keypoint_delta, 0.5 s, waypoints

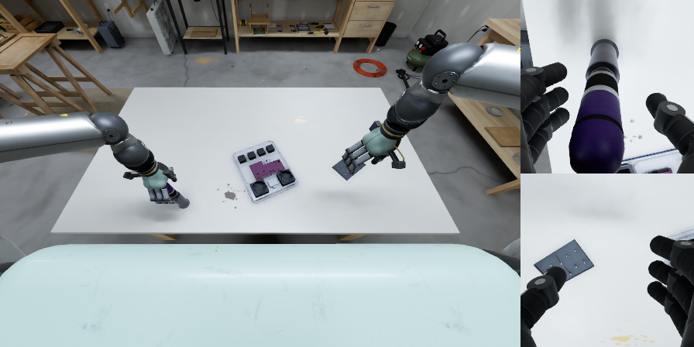R 341 485 318, 0 100 0, -99 0 -17, 74, tips 0 -47 145, 23 45 147, 0 45 147, -23 45 146. L -343 608 278, 0 100 -1, 0 1 100, 70, tips 0 45 145, 23 -43 147, 0 -43 147, -23 -43 147. Base. Head 0 60. Camera 754, 0 87 50, 100 0 0

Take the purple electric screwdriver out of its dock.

R500500500505501502496501499t500500500i500500500m500500500r500500500 L500526500499499506499500497t500500500i500500500m500499500r500499500 B500500500
